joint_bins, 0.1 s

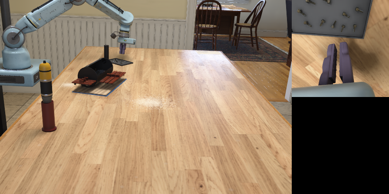R joints -18 52 9 71 -42 82 -58, 626 201 51, -10 -23 -97, -92 39 0, 7. Torso joints 405. Base. Camera 852 -1799 488, -3 94 -34, 100 5 3

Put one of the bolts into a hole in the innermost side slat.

126 130 124 124 132 137 143 29 128 128 128 128
